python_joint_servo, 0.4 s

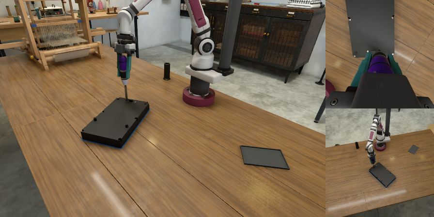R joints 31 17 111 -1 53 -77, 348 -167 179, 18 8 -98, 39 -92 0, 35. Camera 803 615 538, -57 -64 -52, -75 66 1
arm.servo_j([0.550, 0.299, 1.941, -0.016, 0.926, -1.348])
arm.gripper.move(0.035)

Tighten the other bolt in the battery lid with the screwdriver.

arm.servo_j([0.556, 0.306, 1.952, 0.001, 0.907, -1.361])
arm.gripper.move(0.000)
